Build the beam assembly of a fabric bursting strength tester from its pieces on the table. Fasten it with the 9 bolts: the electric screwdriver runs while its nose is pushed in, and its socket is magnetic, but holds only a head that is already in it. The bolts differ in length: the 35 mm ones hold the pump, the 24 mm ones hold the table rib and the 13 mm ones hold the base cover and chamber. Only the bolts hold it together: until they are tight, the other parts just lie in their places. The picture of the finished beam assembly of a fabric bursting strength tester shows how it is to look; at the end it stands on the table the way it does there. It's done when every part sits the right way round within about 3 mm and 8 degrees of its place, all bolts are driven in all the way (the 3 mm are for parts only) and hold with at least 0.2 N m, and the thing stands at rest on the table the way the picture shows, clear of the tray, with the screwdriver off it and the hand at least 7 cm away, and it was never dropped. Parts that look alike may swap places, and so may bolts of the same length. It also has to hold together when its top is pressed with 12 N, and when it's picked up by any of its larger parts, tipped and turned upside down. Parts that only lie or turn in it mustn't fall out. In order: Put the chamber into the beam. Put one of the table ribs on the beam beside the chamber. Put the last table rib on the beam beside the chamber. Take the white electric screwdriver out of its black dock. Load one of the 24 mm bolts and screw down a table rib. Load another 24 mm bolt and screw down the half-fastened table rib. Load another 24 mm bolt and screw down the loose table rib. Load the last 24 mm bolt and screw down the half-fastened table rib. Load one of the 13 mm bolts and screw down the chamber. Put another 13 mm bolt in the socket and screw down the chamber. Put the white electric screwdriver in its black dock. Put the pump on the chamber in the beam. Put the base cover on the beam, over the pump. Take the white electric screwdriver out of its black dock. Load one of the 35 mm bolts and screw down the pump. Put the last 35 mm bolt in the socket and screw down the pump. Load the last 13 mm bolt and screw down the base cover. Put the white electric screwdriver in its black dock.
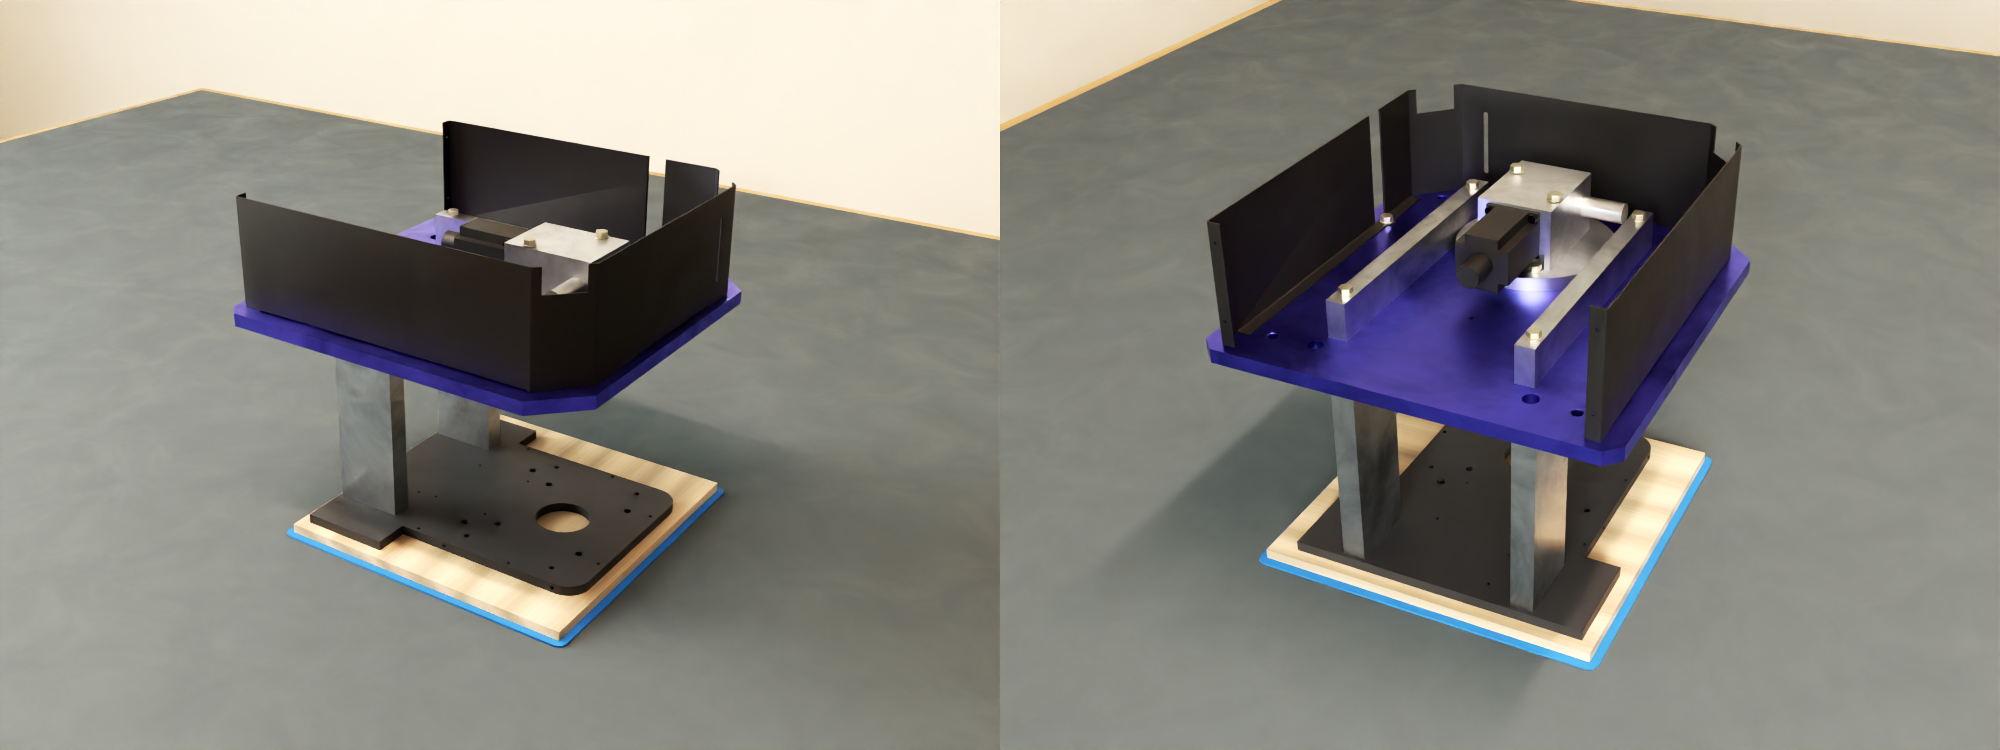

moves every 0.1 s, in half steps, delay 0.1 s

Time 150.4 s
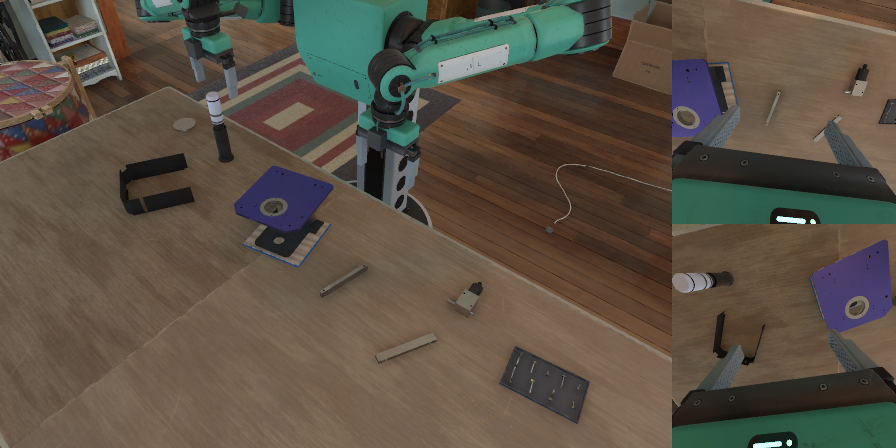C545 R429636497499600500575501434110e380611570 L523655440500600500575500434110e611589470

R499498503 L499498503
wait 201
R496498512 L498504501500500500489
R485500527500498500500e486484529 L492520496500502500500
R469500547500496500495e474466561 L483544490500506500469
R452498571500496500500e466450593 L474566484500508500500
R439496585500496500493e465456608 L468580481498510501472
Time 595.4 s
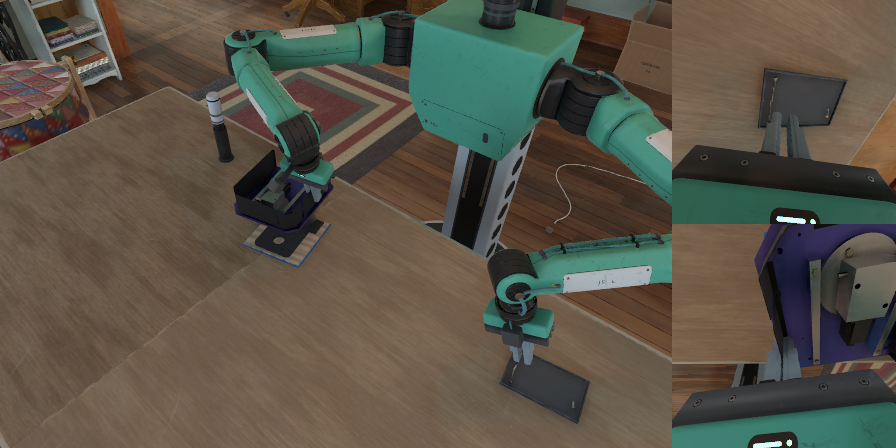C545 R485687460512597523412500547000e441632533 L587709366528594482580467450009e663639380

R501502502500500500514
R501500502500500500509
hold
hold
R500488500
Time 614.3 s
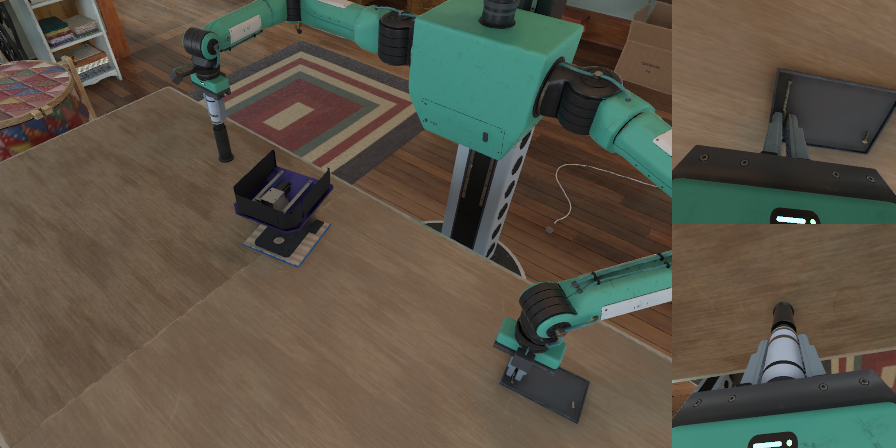C545 R410685547499600500424499566037e463633623 L585721364500600500584500446006e674643384

hold
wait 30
R503496501 L500496500
R503478501 L499480503
R506456501 L495462506504496502500
R506434501 L480454521511490505500
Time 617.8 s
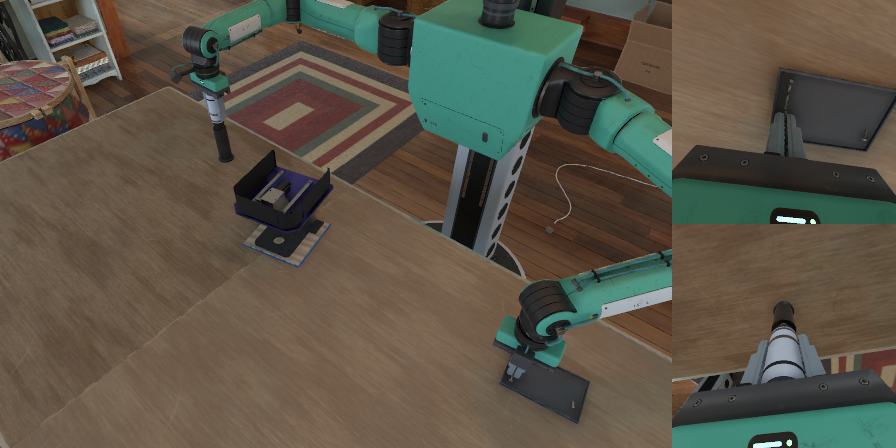C545 R410683547500600500424500566037e463633623 L585719365500600500584500446002e674642384

R504422499 L461456536520484508500
R503418498 L443464555531478510500
R503414501 L431466569541472514500
R503412501 L423466576546468515500e462508487
R505414497 L420464578548468513500
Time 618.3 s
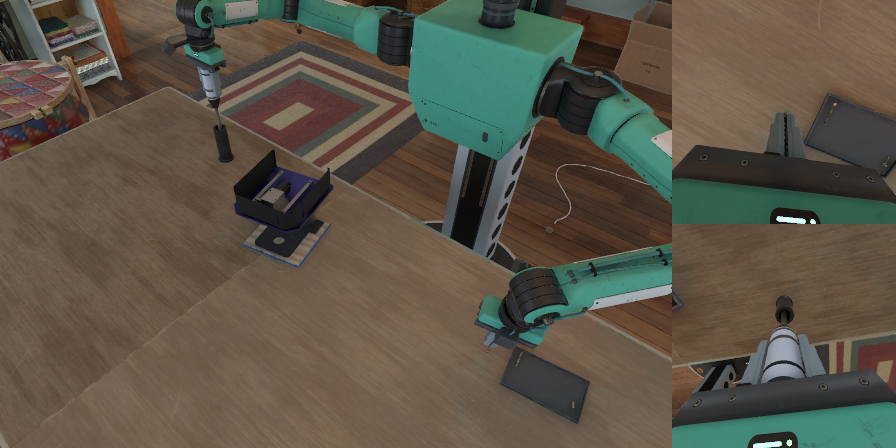C545 R411663547500600500425500566037e462632622 L571709378489596524592519466002e669642382

R515424483500502500500 L419462579549470512500
R528436466500504500500 L420462578550470510500
R547446444501504502500 L421460576551472507500e459520489
R562454431501506502500e470490455 L422460574552474506500
R569460424500506500500e471478454 L422462574553474503500
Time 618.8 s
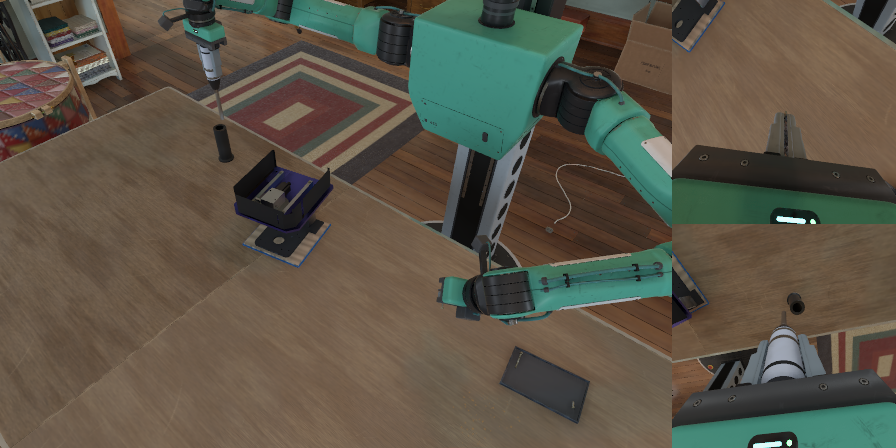C545 R418647538499600500426499568037e457631615 L550699398471576558594533504002e659646379

R573460422499508498500e473466453 L422462574554476502500
R577462421499508498500 L424464576556480501500e448550499
R579464420500506500500e471470440 L423464576557482498500
R581472416500506500500 L424464576557484498500
R581476416500508500500 L426462572555486496500e443566512
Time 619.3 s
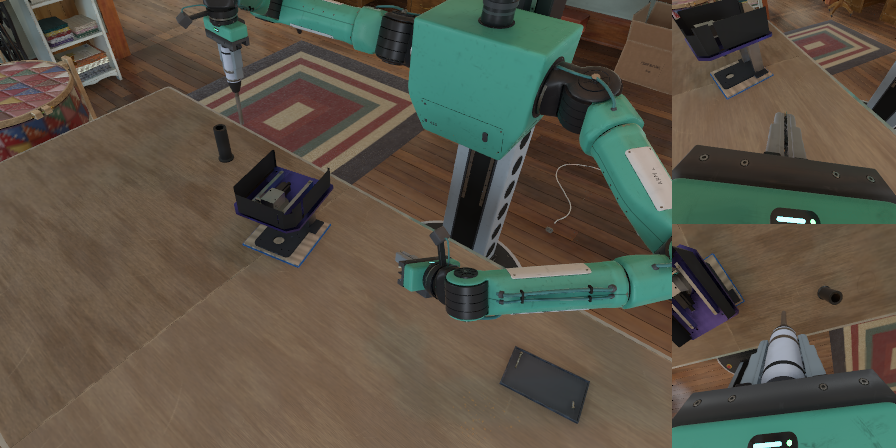C545 R436638517499600501431499572037e449624601 L529689418458541581591521536002e646656378

R579482417500508500500 L431466566551488497500e444582521
R578482418500506500500e480464424 L437468557544490497500e450588529
R577486421499506498500e488452429 L454476539532494498500e461576531
R580490422497508499500 L469484526523496499500e470558527
R577494421498508501500 L487492513
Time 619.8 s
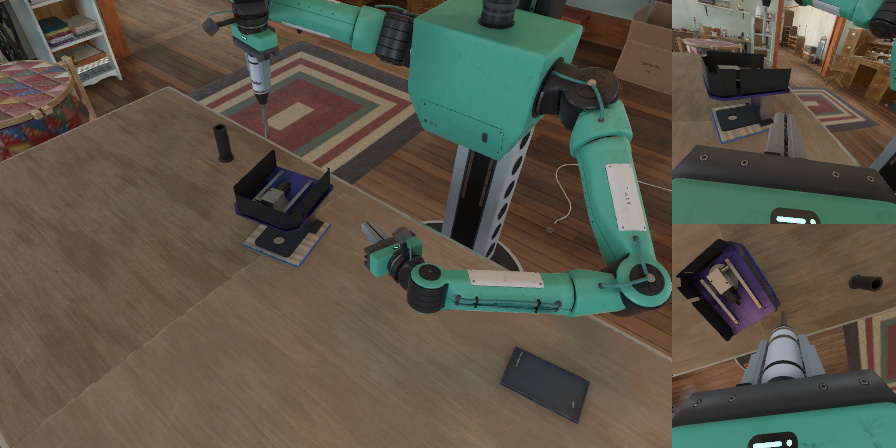C545 R456634496500600501436499577037e444614583 L512681432452510587588502548002e633675384

R575496418500508500500e494464410
R572498417500506500500
R573498419499506498500 L503498501
R576496417497508499500
R577496414498508501500
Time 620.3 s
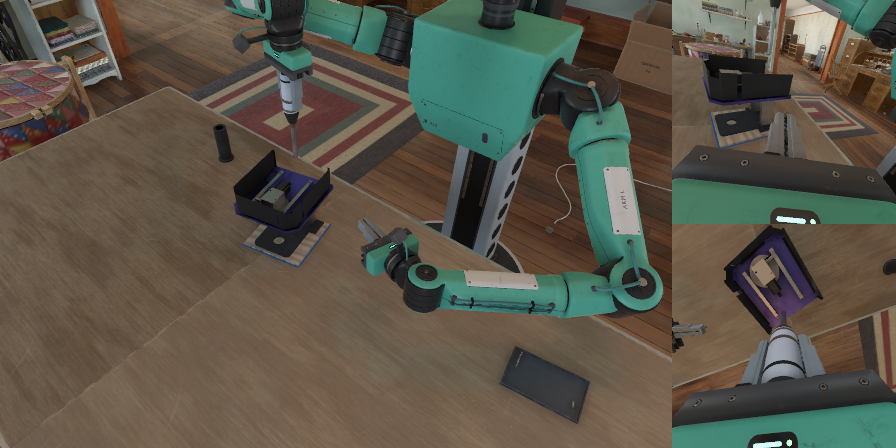C545 R476634474500600501441499581037e443605560 L511681433452507587587501549002e631678385

R576500412500508500500e520470394
R577506414500506500500
R576502417497506499500
R576500420497508499500
R576496420500508500500
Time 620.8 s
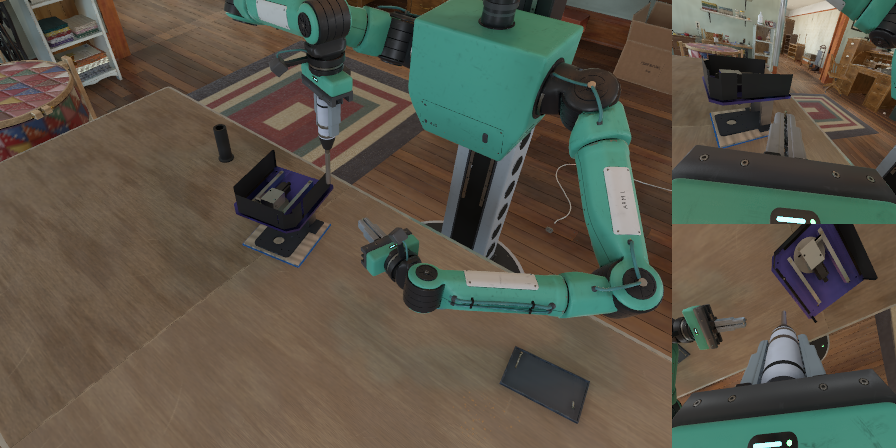C545 R495635451499600500446500584037e448598532 L511681433452507587587501549002e631678385

R573496419500508500500
R565496429498506501500
R554500444497504499500
R532512469
R513522487
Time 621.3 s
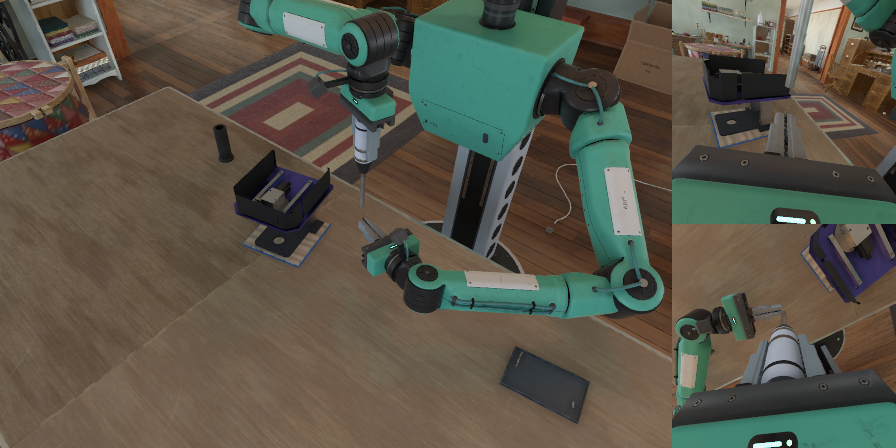C545 R513636432499600500451499587037e460594509 L512681433452507587587501549002e631678385

R502518499500502500500
hold
hold
hold
hold
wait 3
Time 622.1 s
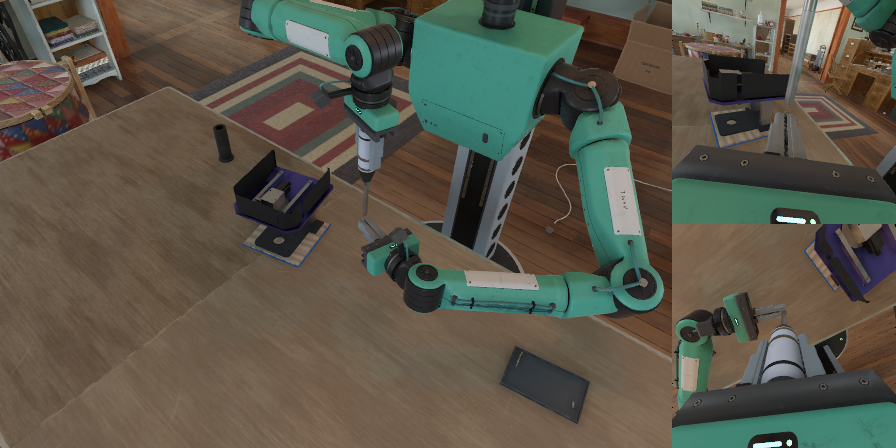C545 R513639431499600500452499588037e461596507 L511681433452507587587501549002e631678385

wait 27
R501498504
R497504507
R496508508
R496504508
hold
R499498503
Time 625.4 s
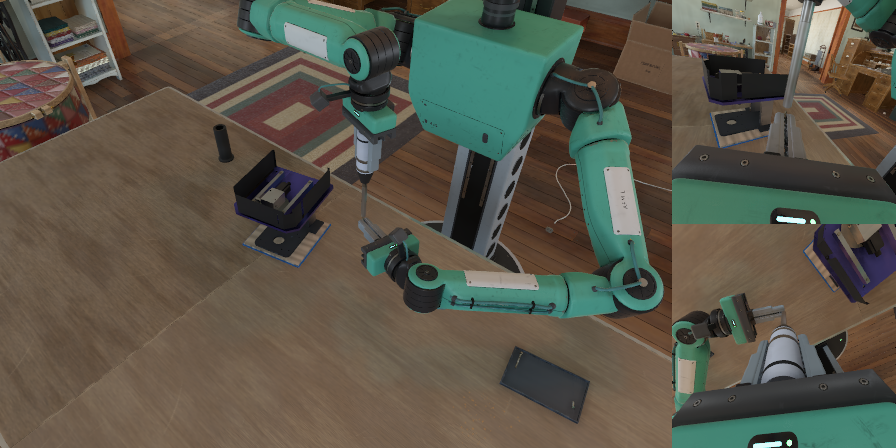C545 R512641432499600500452499588037e460597508 L511681433452507587587501549002e631678385

R501500502
R502502503
R502504503
R502506503
R499506503
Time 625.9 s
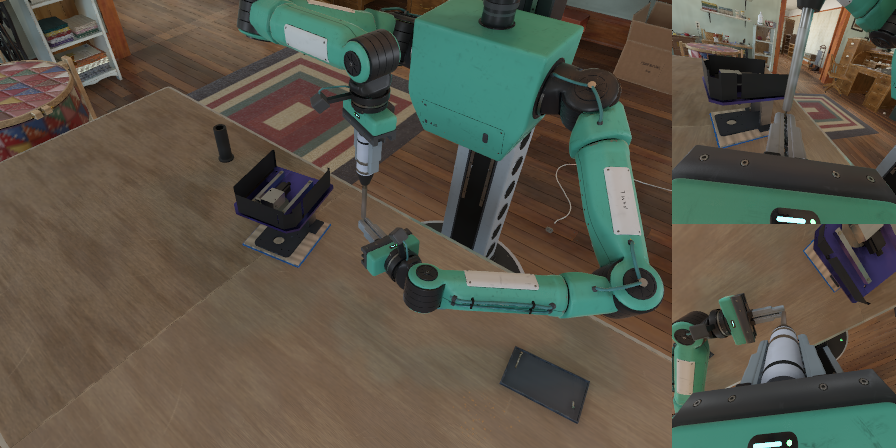C545 R512642432499600500452499588037e459597508 L511681433452507587587501549002e631678385

R499506503
R499504503e498500501 L501496502
R502504503
R502504503
hold
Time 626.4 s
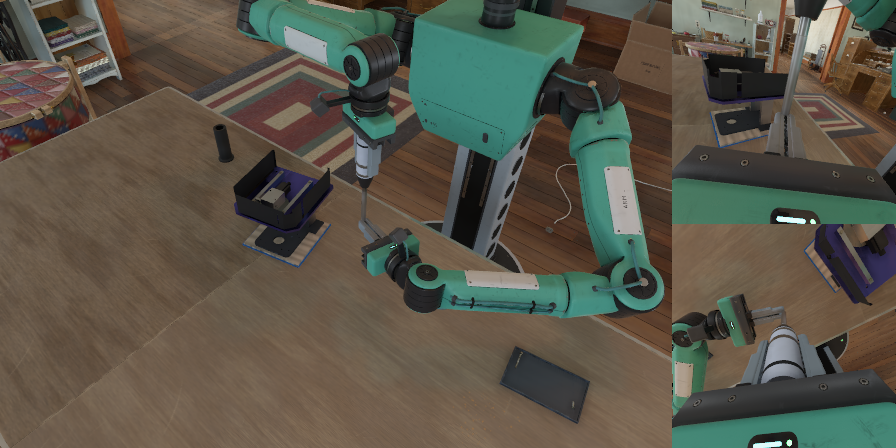C545 R512644432499600500452500588037e459597508 L511681433452507587587500549002e631678385

R499504503 L499494503
L499494503503500501500
R501502504
R502496503
R502492503
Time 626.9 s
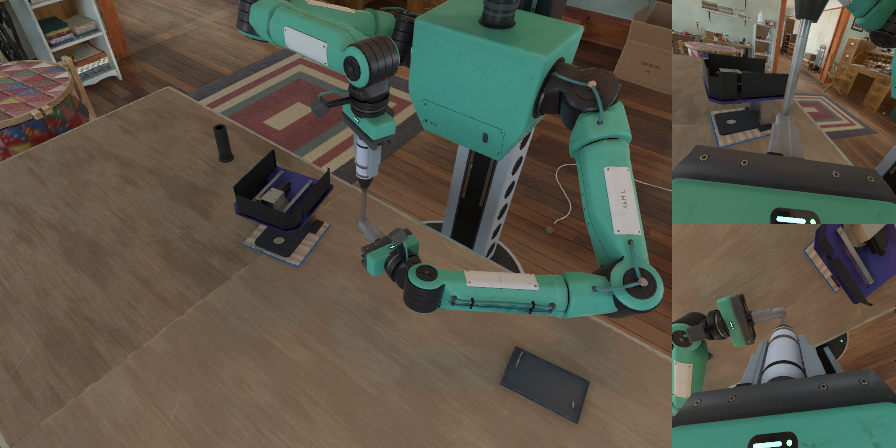C545 R512644432499600500452500588037e459597508 L511681433452507587587500548000e631678385

R502492503
hold
hold
hold
hold
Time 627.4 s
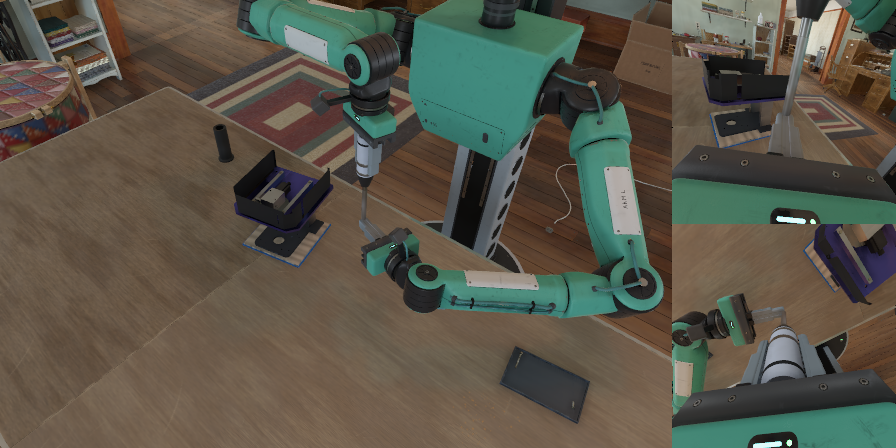C545 R513643432499600500452499588037e459597508 L511681433452506587587500549000e631678385

hold
hold
hold
hold
hold
hold
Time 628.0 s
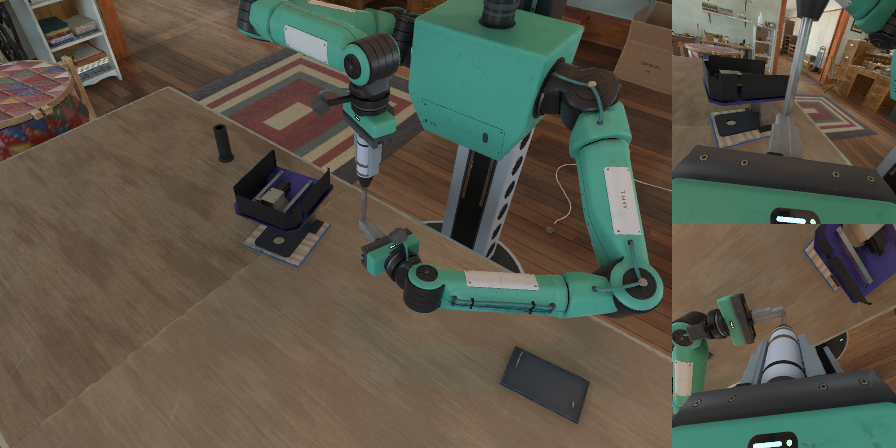C545 R513643432499600500452499588037e459597508 L511681433452506587587500549000e631678385

hold
hold
hold
hold
hold
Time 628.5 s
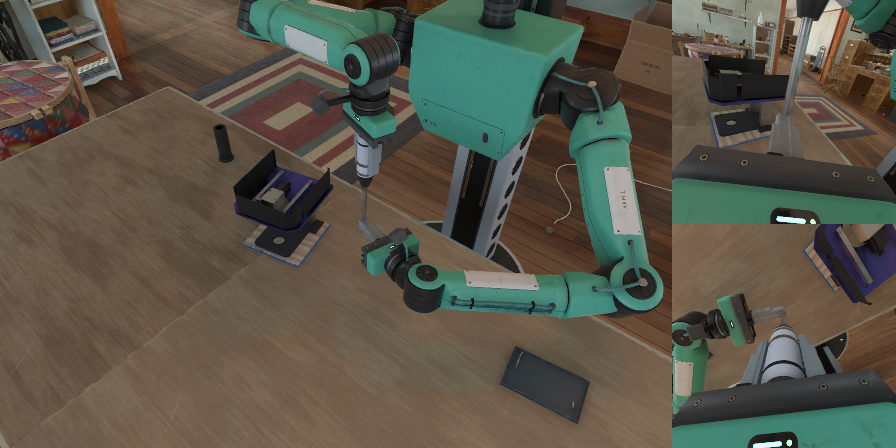C545 R513643432499600500452499588037e459597508 L511681433452506587587500549000e631678385

hold
hold
hold
hold
hold
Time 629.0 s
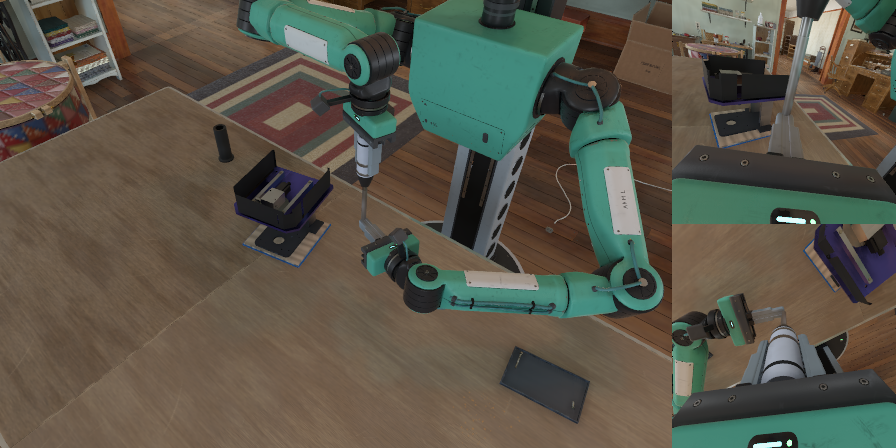C545 R513643432499600500452499588037e459597508 L511681433452506587587500549000e631678385

hold
hold
hold
hold
hold
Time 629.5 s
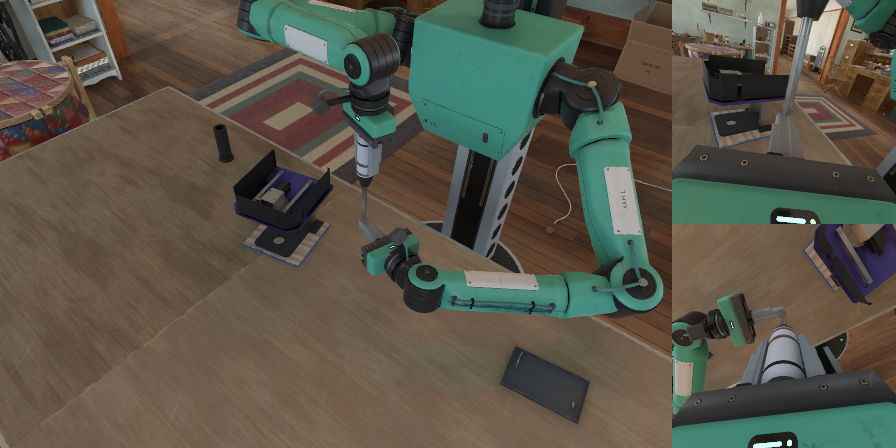C545 R513643432499600500452499588037e459597508 L511681433452506587587500549000e631678385

hold
L501500502500500500514
L501500502500500500512
hold
hold
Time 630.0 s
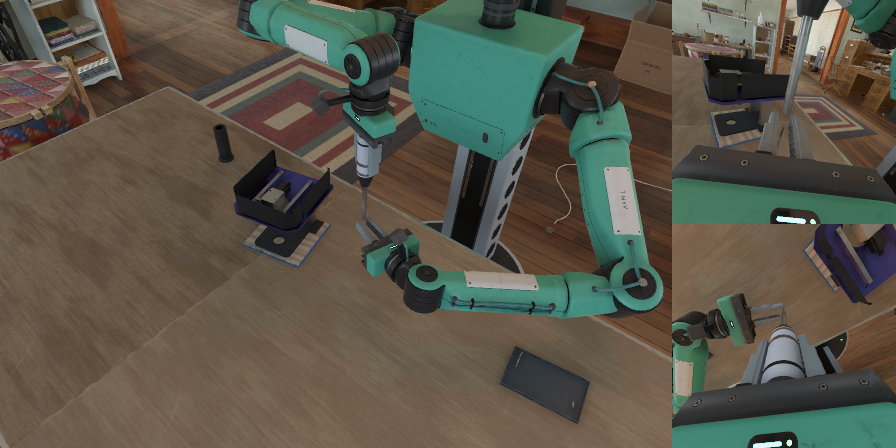C545 R513643432499600500452499588037e459597508 L511681433452506587587500549012e631678386

hold
hold
R496492505 L503496498498500501500
R482482512 L515496483496500501500e508510504
R462466519 L529500464490502500500
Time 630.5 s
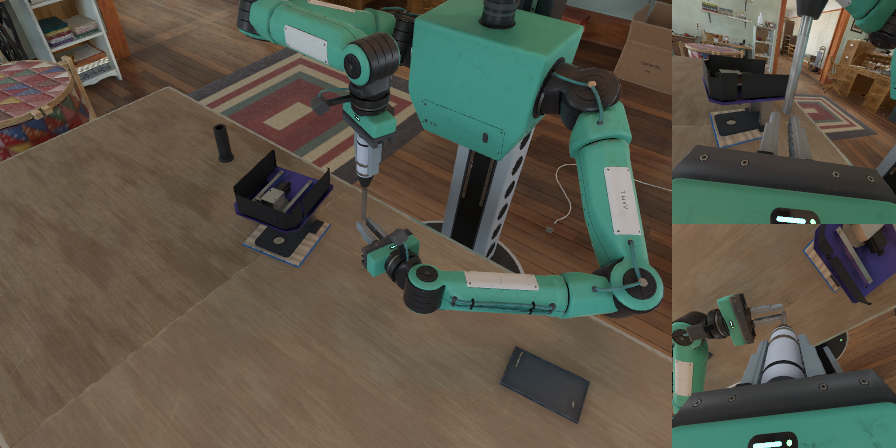C545 R512643433499600500452499588037e459597508 L512681432452506587587500549012e631678385

R442450525 L547514451474508498500
R427442528 L563522443457514498503
R413450535 L573526441446518495500
R404462541 L578528440442520496495
R403478546 L581528441441522494500
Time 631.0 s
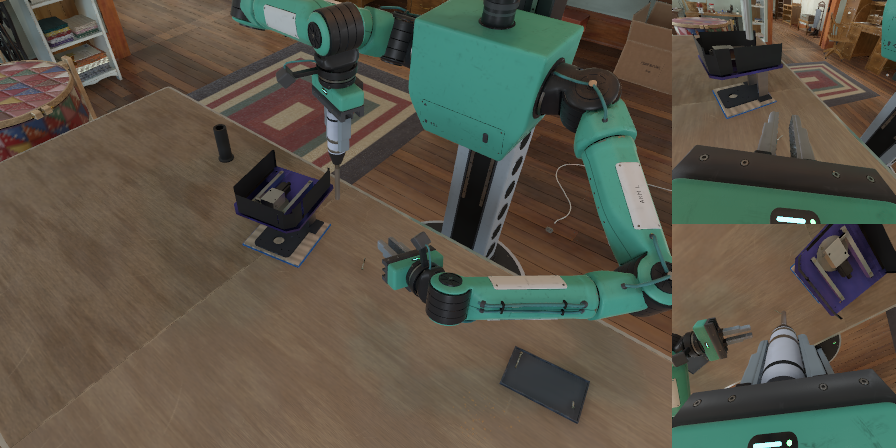C545 R496632439499600500452500588037e454595520 L525685419459531586591511539015e640670382

R402488547497498499500 L582528439439526493500
R398494545e473516564 L583526437441528492500
R404498541500500500500e483504557 L582526435443530490500
R425508532 L581528431444534489500
R447518522 L583530429445536487500
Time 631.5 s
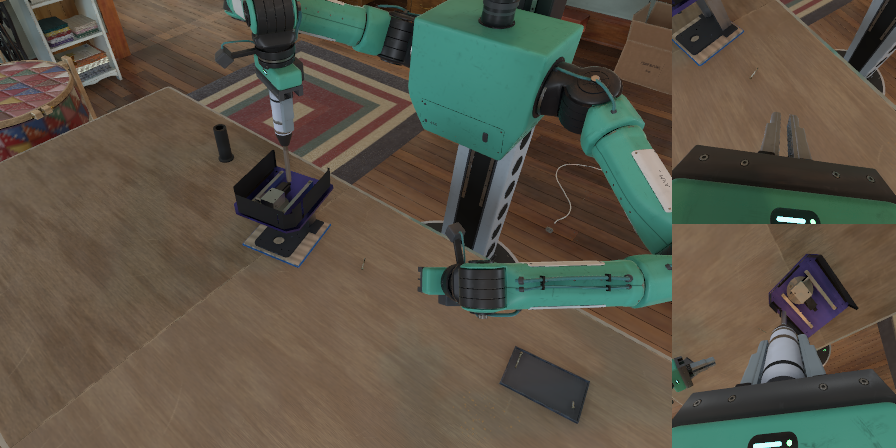C545 R470630450500600500451501587037e447598537 L546693402480574564598519509010e650656379

R473528511 L580528429447536485500
R490528507 L580526426447536483500
R501516504 L583524427449538479500
L585524430451538478500e523474501
L582520432453538477500
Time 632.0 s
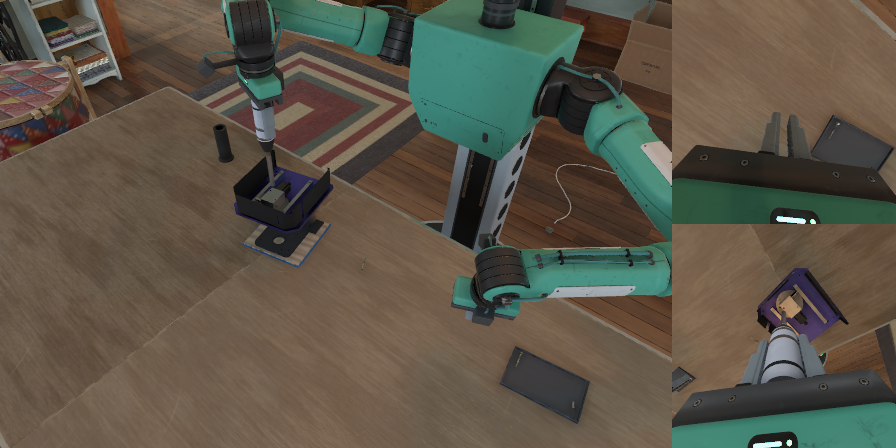C545 R462636453500600500451500587037e445602542 L567700382507597524596500472010e656649379

R501496502 L577518436456536474500
L562518446464530479500
L547522459473524485500
L528528476483514490500
L512528492492506496500
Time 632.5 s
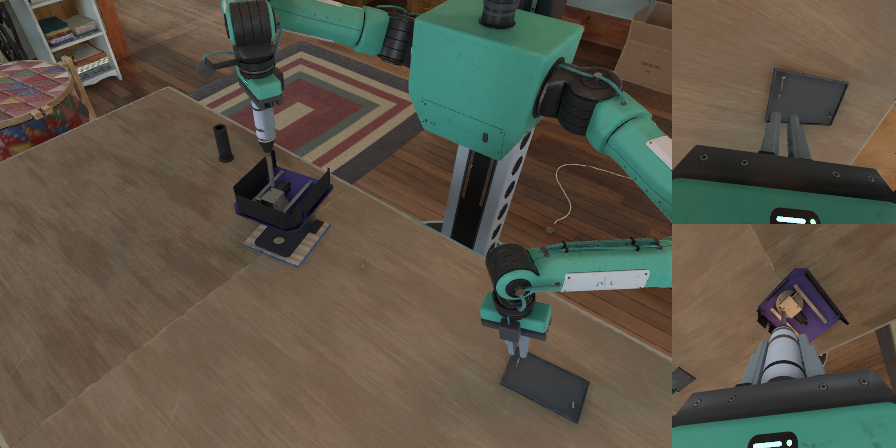C545 R462636453500600500451500587037e445602542 L585706366527595485582469451010e663646380

L503516501
L501504502
hold
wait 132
L502498503
L509504513
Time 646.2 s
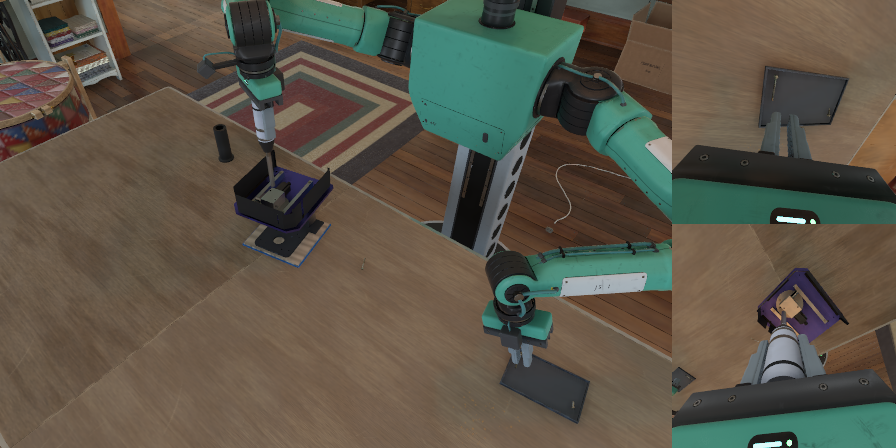C545 R462636453500600500451500587037e445602542 L587710365528594481580466450010e664647381

L514512524
L519520531
L519524531
L513524523
L505522511
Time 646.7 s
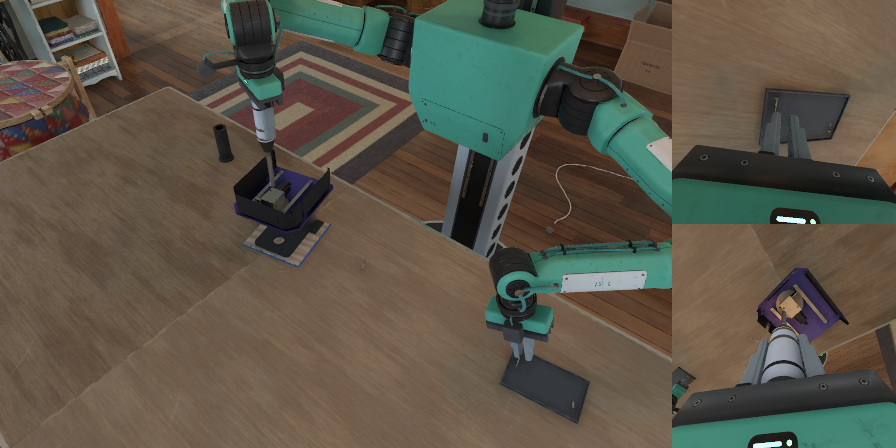C545 R462636453500600500451500587037e445602542 L590715371528594481580466450010e667648382

L501518504
L499514503
L501510504
L502506503e493498497
L501502502
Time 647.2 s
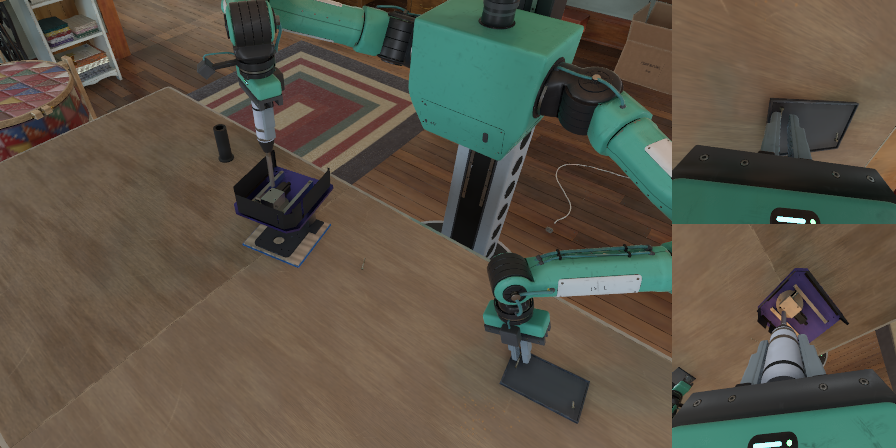C545 R462636453500600500451500587037e445602542 L591719372528594481580466450010e667650382

hold
L497498502
L498498504501500502500
L499500503508500512500
L501502502513500520500
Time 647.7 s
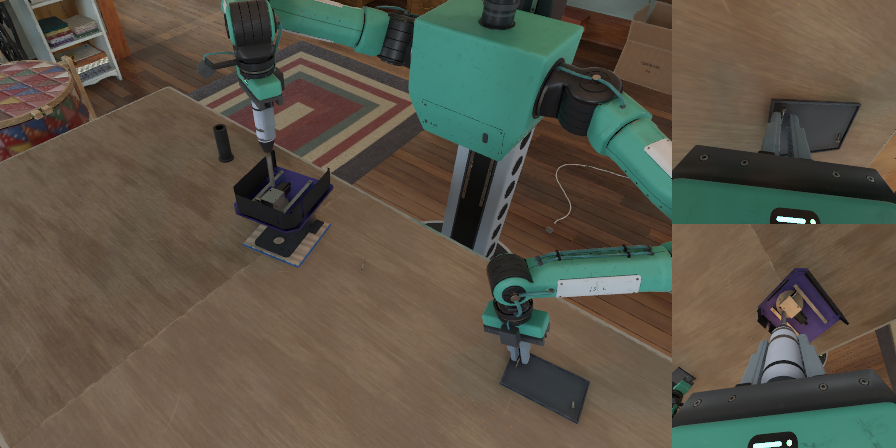C545 R462636453500600500451500587037e445602542 L590720372527595482580468449009e666650382

L501502502515500526500
L501502504516500528500
L501504504516500528500
L501504502517500525500
L503502501510500515500
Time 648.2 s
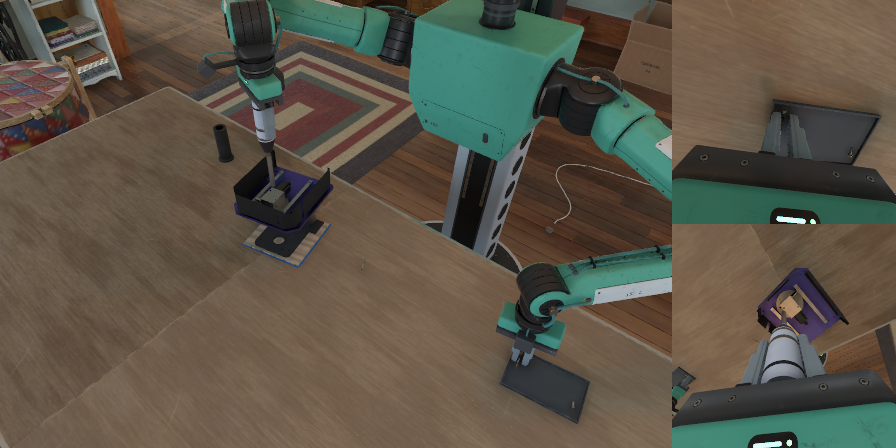C545 R462636453500600500451500587037e445602542 L590721372504600497584495447010e677648386

hold
hold
L501498502500500500503
hold
L499498503498500501495
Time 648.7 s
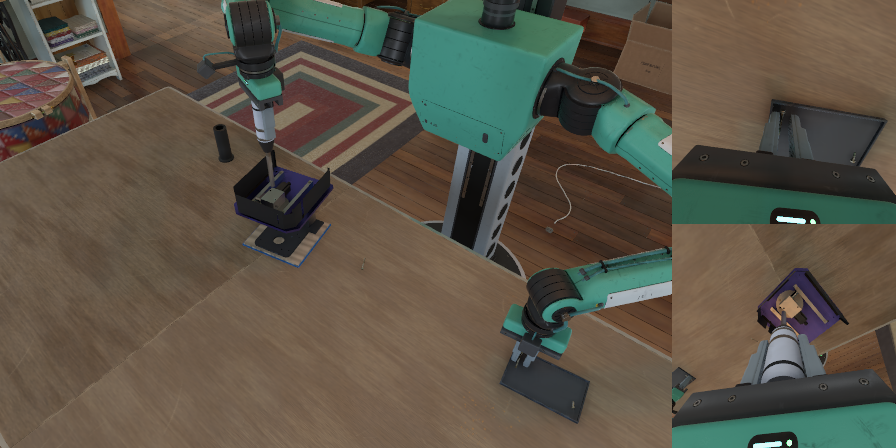C545 R462636453500600500451500587037e445602542 L591721372500600500584500447013e681647388

hold
hold
hold
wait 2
L501498502500500500495
hold
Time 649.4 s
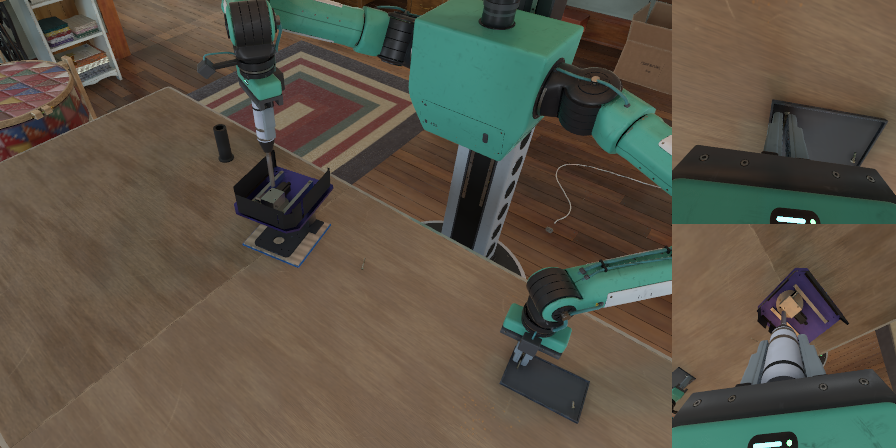C545 R462636453500600500451500587037e445602542 L590721372500600499584500446005e681647388

hold
hold
hold
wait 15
R506496501 L499488503
R511496498 L495470506503500501500
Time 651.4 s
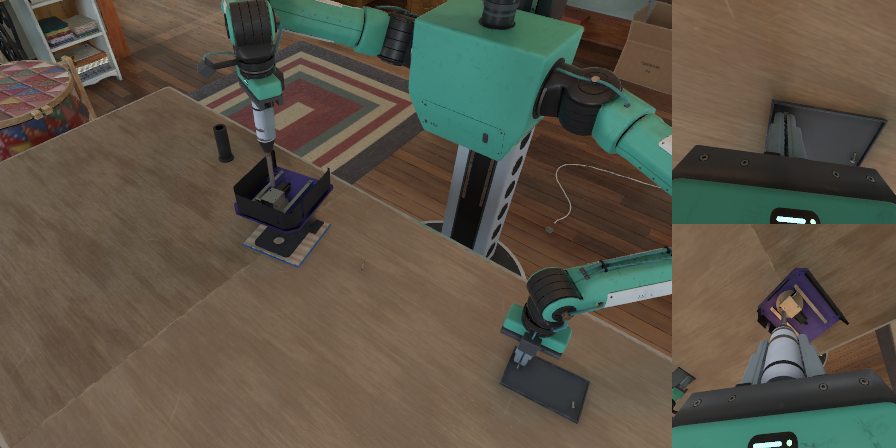C545 R462636453500600500452500587037e445602542 L591721372500600500584500446002e681647388

R518496495 L487456516507494503500
R527496494e504490485 L474454530515488504500
R535496491 L454460543527482508500
R538496489 L432468556538474513500
R543498485 L418472565543470514500
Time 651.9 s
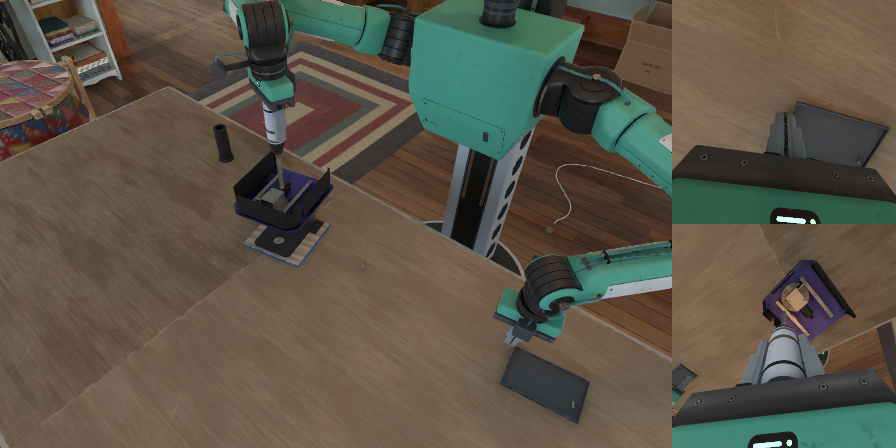C545 R469636450500600500451500587037e446600539 L583711379494599514589511456002e678646387

R550496481 L413468568545468513500e454516483
R553494481 L413462568547468512500
R554492483 L413458571548470511500
R554494483 L411458572552470508500
R554496483 L410460573552472506500e447528485
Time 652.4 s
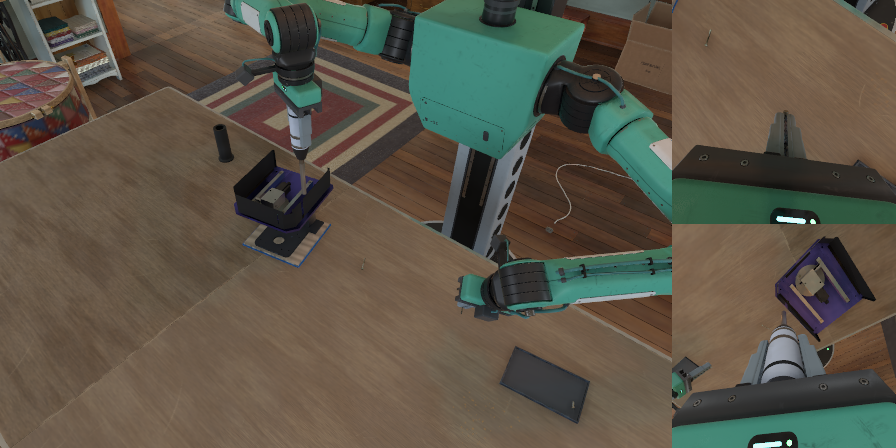C545 R482636445500600500451500587037e448598531 L560702397476584549594532493002e667651383

R551498482e518492466 L411462572551474504500
R550498481 L412460569553476503500
R550494481 L413456568553478500500
R551496482 L415458567555482499500
R549494484 L417456566557484498500
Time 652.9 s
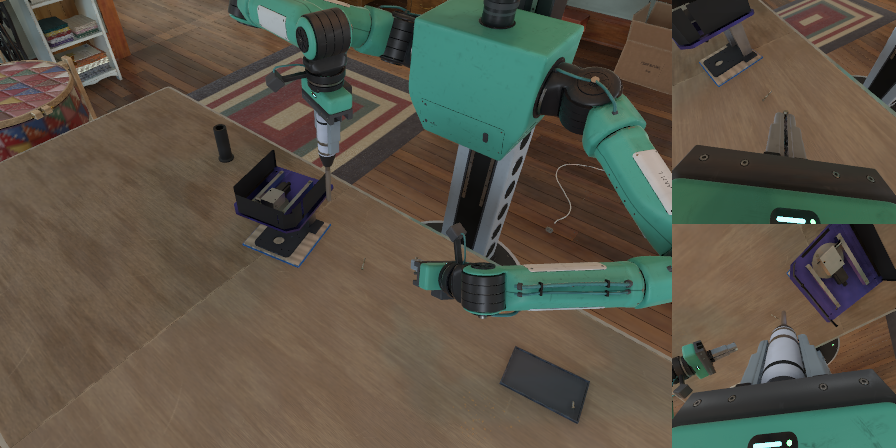C545 R495636439500600500451500587037e453595522 L537692415461552576592527528002e653659380

R551496482 L418456565555486496500
R548496482 L422460560553488496500
R543494485 L429464553548490496500
R537494487 L443472541539490497500e452556523
R534498489 L463478530526494499500e468554524
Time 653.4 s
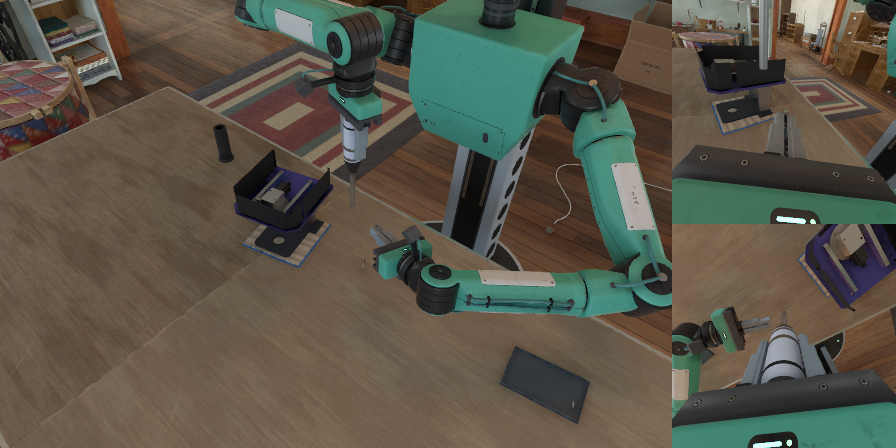C545 R507635434500600500451500587037e458593513 L516682430453515587588506546002e636673383

R527504494 L479488519516496499500
R519510497
R510512500 L499498506
R504512502
R501508504
